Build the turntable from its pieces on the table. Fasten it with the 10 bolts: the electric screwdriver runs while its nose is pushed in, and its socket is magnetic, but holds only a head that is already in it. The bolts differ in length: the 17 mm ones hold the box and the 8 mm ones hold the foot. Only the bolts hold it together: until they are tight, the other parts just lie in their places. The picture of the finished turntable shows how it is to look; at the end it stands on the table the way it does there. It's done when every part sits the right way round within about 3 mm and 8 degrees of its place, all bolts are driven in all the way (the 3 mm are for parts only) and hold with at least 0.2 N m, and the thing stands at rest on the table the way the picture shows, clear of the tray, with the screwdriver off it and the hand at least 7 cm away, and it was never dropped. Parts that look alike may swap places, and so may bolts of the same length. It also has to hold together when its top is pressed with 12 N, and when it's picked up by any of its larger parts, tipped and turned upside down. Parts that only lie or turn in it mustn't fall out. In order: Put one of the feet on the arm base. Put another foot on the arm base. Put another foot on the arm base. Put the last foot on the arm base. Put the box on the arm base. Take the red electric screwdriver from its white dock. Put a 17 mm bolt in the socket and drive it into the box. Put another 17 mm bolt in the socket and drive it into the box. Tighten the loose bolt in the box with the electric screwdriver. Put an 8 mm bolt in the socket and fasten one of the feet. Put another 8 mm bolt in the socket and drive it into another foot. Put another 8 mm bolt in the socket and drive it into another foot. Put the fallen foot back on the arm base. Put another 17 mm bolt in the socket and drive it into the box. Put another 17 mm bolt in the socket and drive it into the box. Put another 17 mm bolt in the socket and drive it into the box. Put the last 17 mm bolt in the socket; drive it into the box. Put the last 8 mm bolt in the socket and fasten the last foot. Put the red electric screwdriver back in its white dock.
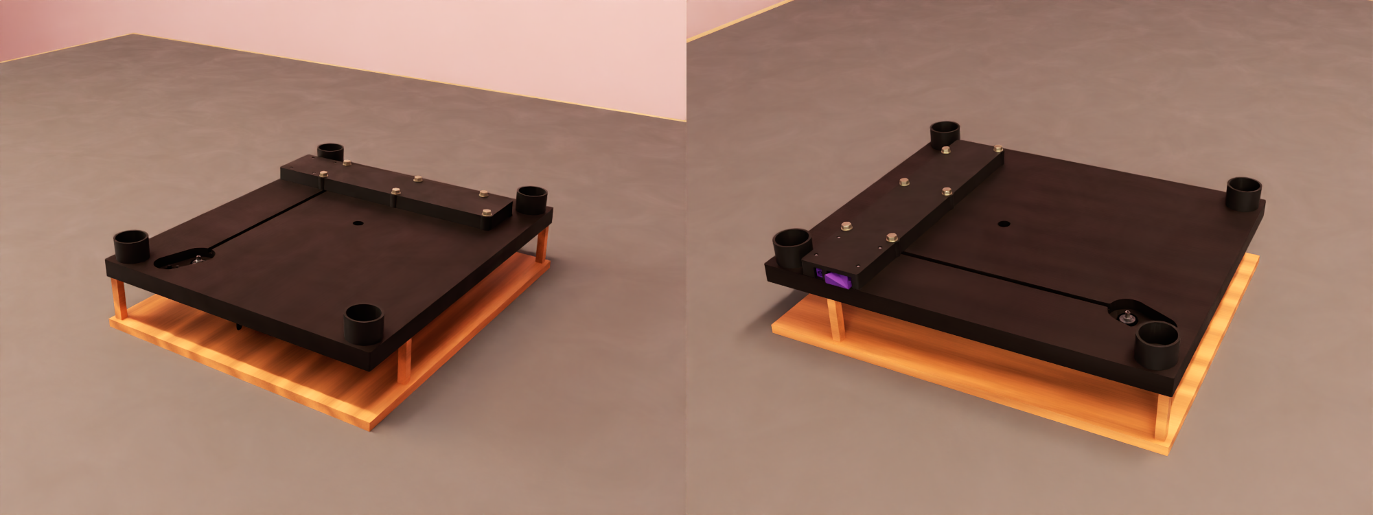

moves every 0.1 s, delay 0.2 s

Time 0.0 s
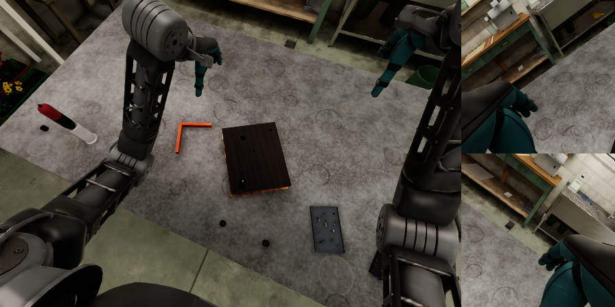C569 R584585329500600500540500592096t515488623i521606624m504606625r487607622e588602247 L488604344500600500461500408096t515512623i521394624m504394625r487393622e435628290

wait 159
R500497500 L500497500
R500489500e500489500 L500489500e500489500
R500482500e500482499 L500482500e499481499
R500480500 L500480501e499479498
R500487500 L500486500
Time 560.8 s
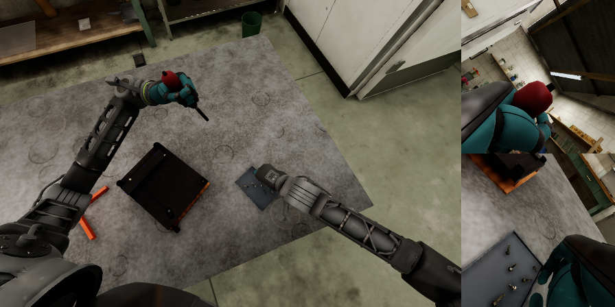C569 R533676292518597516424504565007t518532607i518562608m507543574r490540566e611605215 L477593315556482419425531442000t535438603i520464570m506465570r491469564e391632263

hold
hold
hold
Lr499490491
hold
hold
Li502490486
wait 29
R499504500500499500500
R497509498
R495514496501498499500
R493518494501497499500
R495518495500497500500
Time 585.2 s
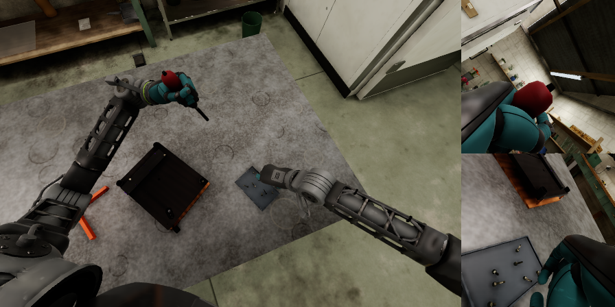C569 R535673292512597521407504535005t518533607i518562608m507544574r490540566e614593218 L477593315556482419425531442000t535438603i520464570m506465570r491468564e391632263

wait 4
R500500500498501501500
R500502499495502502500
R500503499492503503500t500499500
R500505498488504505500
R499506497486505506500t500499500
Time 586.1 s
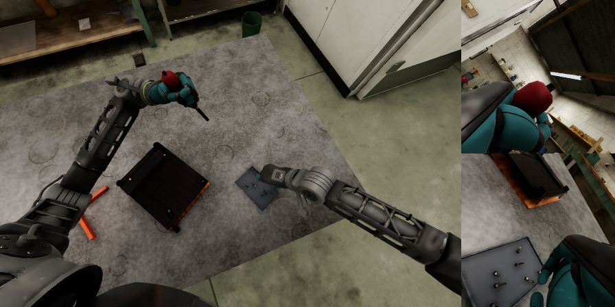C569 R535674291511598516407504537005t518533607i518562608m507544574r490540566e614593219 L477593315556482419425531442000t535438603i520464570m506465570r491468564e391632263

R499507497486505506500 Lr500490491
R499507497486505507500
R499507497486505507500
R500506497487504507500
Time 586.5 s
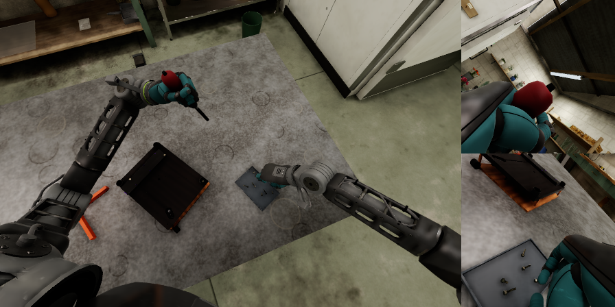C569 R534677289503600496410504543006t518532607i518562608m507544574r490540566e612594221 L477593315556482419425531442000t535438603i520464570m506465570r491468564e391632263

R500504498489503506500 Lm499492488
R500503499493502504500e497501504
R500501499497501501500 Lr499490491
R500500500499501500500
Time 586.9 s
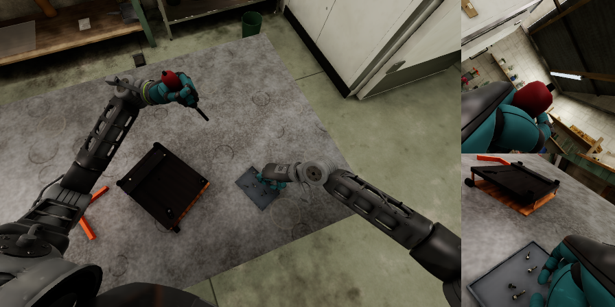C569 R534679287493597478412504547006t518532607i518562608m507544574r490540566e610598222 L477593315556482419425531442000t535438603i520464570m505465570r491468564e391632263

Lm500492488
hold
hold
Li501490486
hold
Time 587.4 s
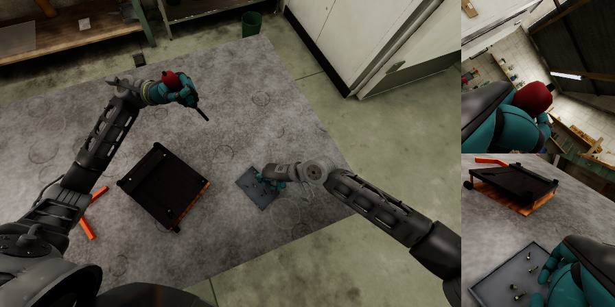C569 R534679287492597477412504548006t518532607i518562608m507544574r490540566e610597223 L477593315556482419425531442000t535438603i520464570m505465569r491468564e391632263

Lm501492488
hold
hold
hold
hold
Li502490486
Lr499490490
hold
Lm500491489
hold
hold
hold
hold
hold
hold
Lr499490491
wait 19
R499501499
R497503494500501500500
R494507489500502500500 Li501490486
R491511484500502500500 Lr500489491
